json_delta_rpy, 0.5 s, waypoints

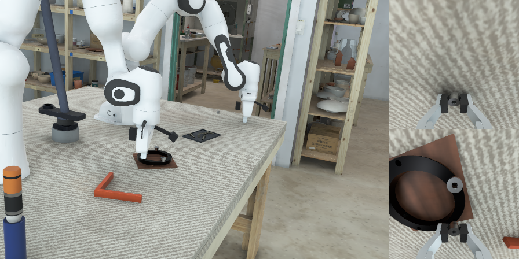R 373 -72 44, 0 -1 -100, 36 -93 0, 16. L 523 702 16, 0 0 -100, 31 -95 0, 17. Camera 952 -1217 528, -32 90 -29, 93 36 9

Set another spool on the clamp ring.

{"right": {"position": {"x": -0.4, "y": 0.3, "z": -6.6}, "rotation": {"roll": 0.1, "pitch": -0.2, "yaw": -0.1}, "grip": 0.15}, "left": {"position": {"x": -0.1, "y": 0.0, "z": 0.0}, "rotation": {"roll": 0.0, "pitch": 0.0, "yaw": -0.2}, "grip": 0.16}}
